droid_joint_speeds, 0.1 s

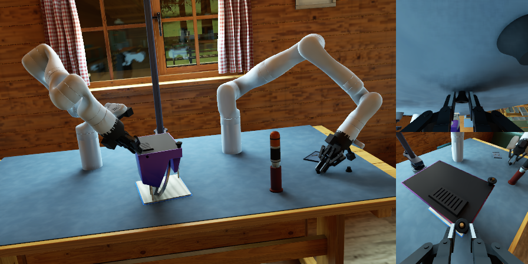R joints -6 57 -38 56 -7 92 115, 535 -88 214, -47 47 -74, 70 72 1, 23. L joints -54 63 5 73 -32 81 153, 429 621 27, 11 -66 -74, 99 17 0, 23. Camera 1786 22 599, -96 8 -27, 11 99 -8

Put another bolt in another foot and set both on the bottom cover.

[0.01, 0.01, 0.00, -0.03, 0.00, 0.01, 0.00, 0.61, 0.00, -0.05, 0.00, 0.01, 0.01, 0.04, -0.02, 1.00]
